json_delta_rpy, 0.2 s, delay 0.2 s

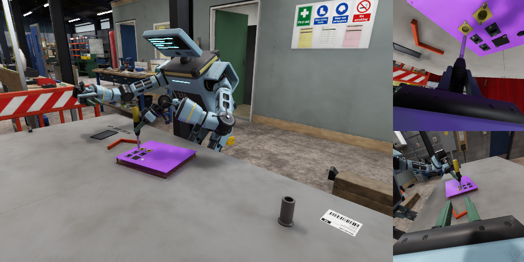R 639 -211 224, -12 96 -24, 99 12 0, 30. L 597 148 146, 53 -50 -69, 68 73 -1, 30. Base. Camera 1184 1174 523, -66 -68 -32, -71 70 0

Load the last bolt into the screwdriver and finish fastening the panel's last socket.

{"left": {"position": {"x": -0.2, "y": 0.3, "z": -1.9}, "grip": 0.00}}
